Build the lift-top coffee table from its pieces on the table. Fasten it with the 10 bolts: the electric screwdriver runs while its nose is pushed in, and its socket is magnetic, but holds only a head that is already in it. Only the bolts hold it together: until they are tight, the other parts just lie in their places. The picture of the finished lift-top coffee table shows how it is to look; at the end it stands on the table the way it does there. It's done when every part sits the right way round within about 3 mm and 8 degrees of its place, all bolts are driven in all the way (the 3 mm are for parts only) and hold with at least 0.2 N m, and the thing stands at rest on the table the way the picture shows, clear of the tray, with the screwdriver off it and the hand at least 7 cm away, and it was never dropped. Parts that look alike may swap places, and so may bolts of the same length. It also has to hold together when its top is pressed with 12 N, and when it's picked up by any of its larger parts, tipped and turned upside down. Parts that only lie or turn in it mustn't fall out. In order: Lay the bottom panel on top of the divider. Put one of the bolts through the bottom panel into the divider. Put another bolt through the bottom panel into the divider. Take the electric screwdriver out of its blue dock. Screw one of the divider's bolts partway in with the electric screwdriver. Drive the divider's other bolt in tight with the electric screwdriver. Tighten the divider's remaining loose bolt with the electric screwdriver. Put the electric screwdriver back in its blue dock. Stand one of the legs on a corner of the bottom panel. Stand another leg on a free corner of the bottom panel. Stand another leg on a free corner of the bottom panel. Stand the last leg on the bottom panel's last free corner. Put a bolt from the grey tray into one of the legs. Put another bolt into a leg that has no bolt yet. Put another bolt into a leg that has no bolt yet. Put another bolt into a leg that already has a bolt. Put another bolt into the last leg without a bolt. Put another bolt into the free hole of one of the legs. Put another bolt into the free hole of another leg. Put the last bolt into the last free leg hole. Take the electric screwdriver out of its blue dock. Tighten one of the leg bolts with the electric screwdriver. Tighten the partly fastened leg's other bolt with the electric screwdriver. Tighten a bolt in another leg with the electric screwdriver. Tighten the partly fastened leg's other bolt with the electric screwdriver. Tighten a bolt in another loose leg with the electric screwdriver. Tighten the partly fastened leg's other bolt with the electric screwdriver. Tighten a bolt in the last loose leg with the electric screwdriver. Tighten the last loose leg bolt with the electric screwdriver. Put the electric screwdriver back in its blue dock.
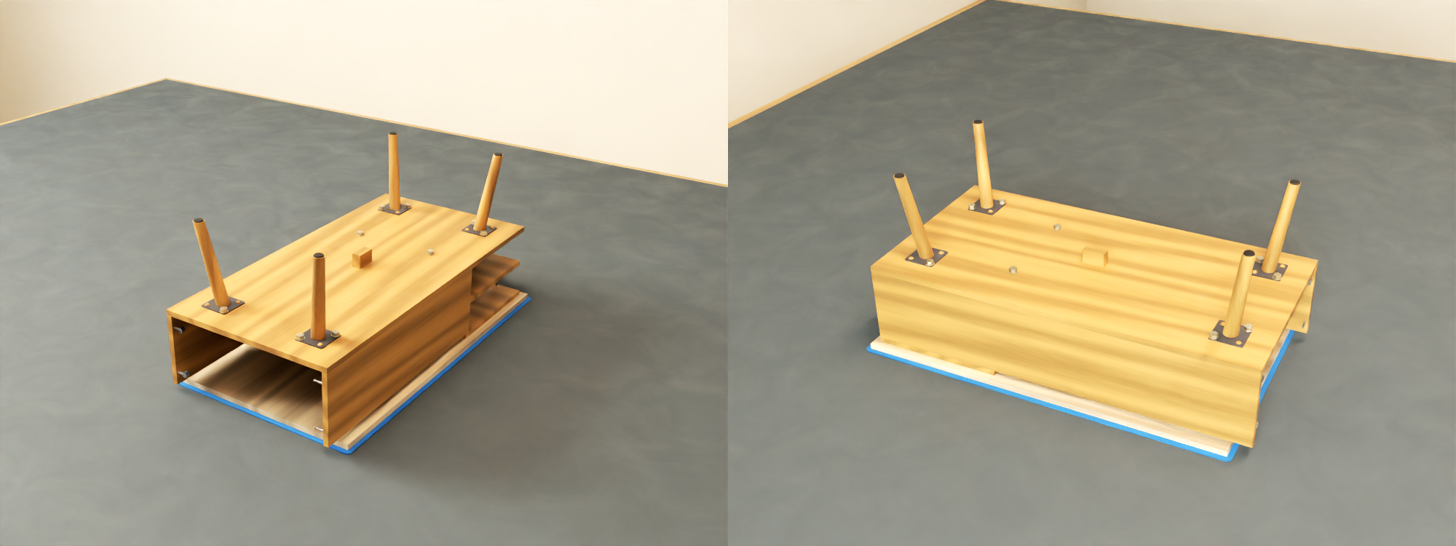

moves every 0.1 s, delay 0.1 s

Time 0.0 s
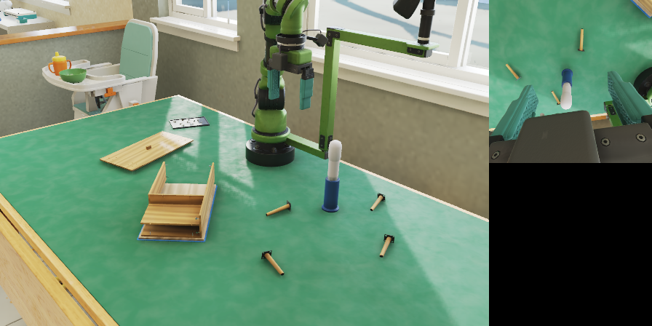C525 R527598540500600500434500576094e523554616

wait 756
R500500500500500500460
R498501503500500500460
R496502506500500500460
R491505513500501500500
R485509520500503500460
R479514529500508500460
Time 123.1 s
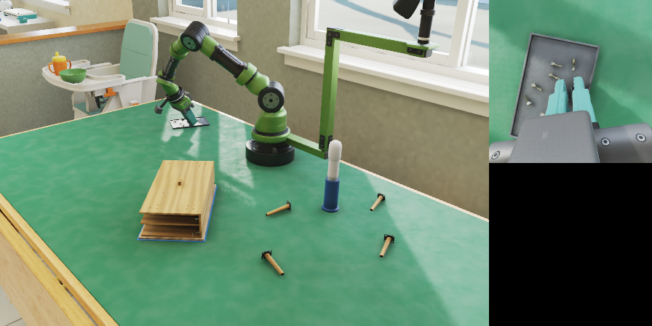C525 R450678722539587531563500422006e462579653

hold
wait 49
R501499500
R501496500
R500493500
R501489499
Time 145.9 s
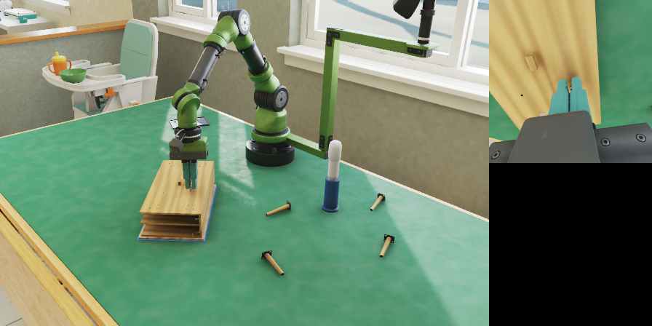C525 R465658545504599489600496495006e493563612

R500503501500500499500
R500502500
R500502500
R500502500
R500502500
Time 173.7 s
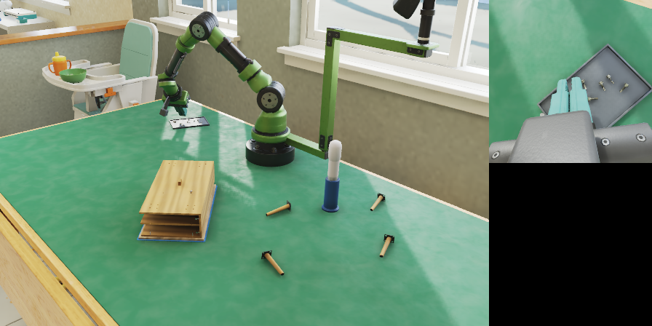C525 R440669728516577561597500476006e473568654

R512474458494490498500
R513476456492486497500
R513479455491484497500
R511482452491482497500
R508487449491481497500
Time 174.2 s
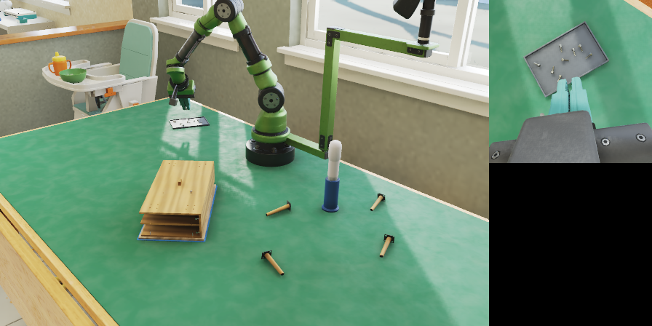C525 R446656706505584553600494500006e497553648

R507492448492481498500
R506497447493481499500
R504500446493480499500
R502501445493480499500
R501501445494480500500
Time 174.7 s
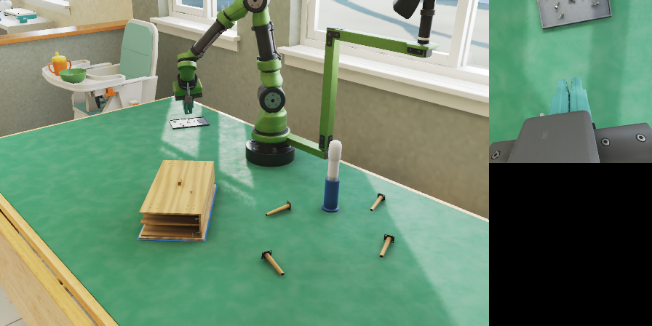C525 R450653678490591541593494536006e515549645

R501501445495479501500
R500501445495479502500
R500500445496480502500
R500499445497480502500
R501499446497480503500
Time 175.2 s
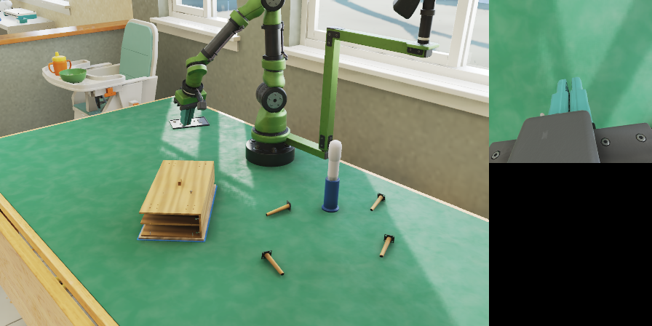C525 R450653648474593528573500568006e523549645

R504499446498480504500
R506499446499480505500
R509499447499480505500
R512500448499480505500
R516500449500481505500
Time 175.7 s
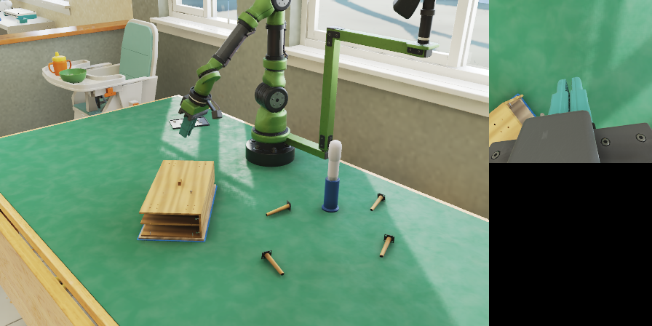C525 R453652620459590513544506590006e525549644

R518499449501481506500
R519499450502481507500
R519499450502482508500
R517500450502482508500
R515501449503483508500
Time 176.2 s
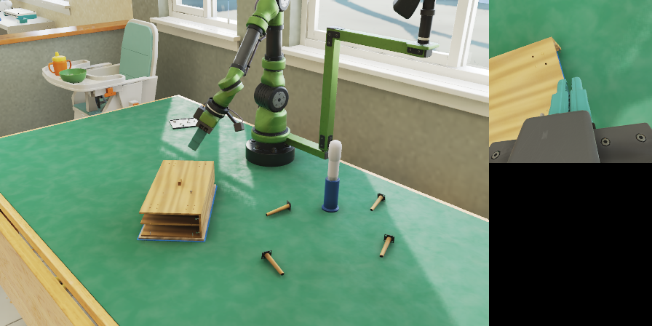C525 R463652593445584500510506599006e521549640

R514502447503485507500
R511502448503488506500
R507502452502491505500
R504503459501494503500
R503504469500497502500
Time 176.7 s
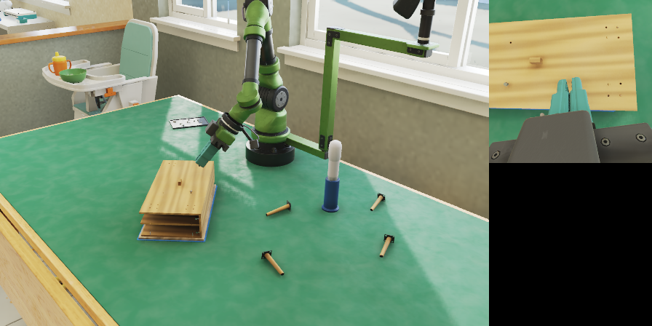C525 R469653566437577491487500599006e509553624

R502506480
R501509490e489507488
R501511496
R500509499
R500506499
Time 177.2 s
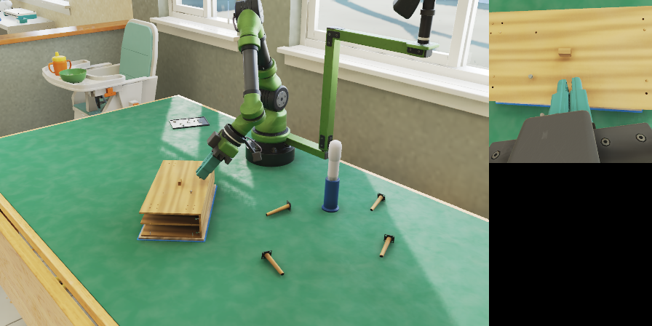C525 R470657558436577490485500599006e504557617

R500504499500499500500
R500503499500499500514
R500502500500500500505
hold
hold
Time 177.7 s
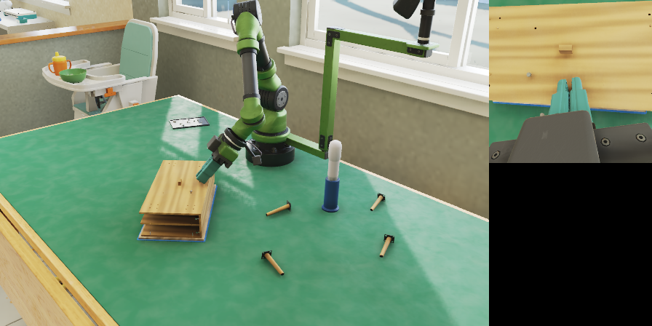C525 R470659558437577490485500599006e503557616

hold
hold
hold
hold
R500499500500501502500
R500499500500502507500
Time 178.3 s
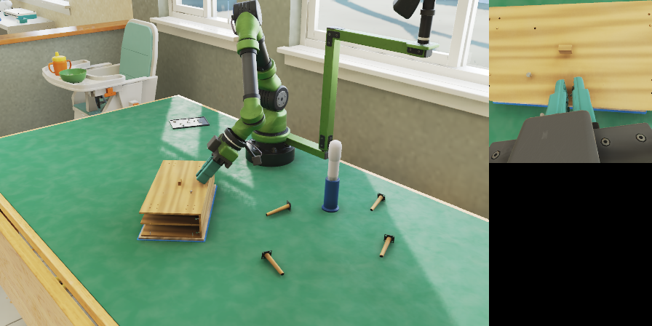C525 R470659558436576490485500599011e503557615

R500498500500504512500
R501498501499505515500
R501498500499506517500
R501498500499506518500
R501499500499506518500
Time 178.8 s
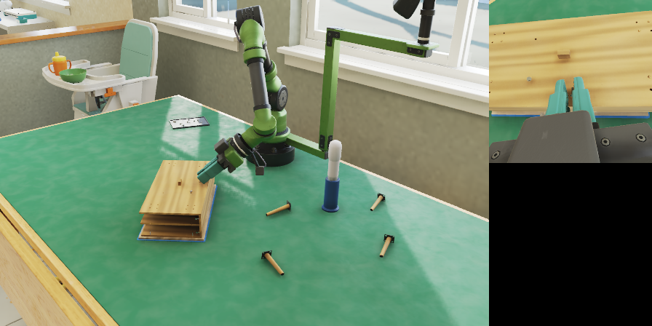C525 R470658558419558496494498600011e506563604

R501500501499506518500
R502500501499506517500
R502499500499505515500
R502499500499504512500
R501501500
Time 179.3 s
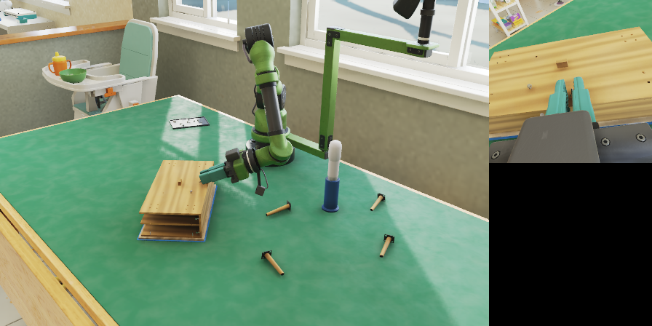C525 R471658559405531504504500600011e513572590

R500502500500500502489
hold
hold
hold
hold
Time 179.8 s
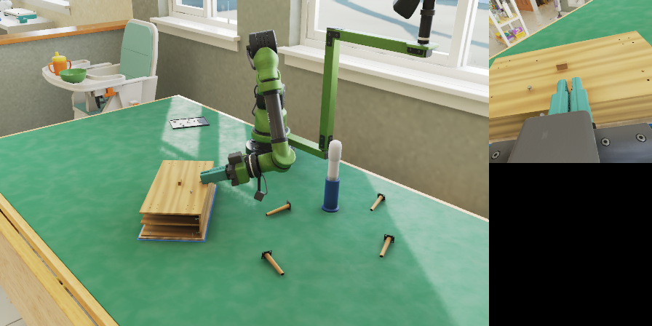C525 R471658559404527505505500600006e513573589

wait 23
R500500500
R500497500
R499493500
R498488499498501498500
R497484499494502495500
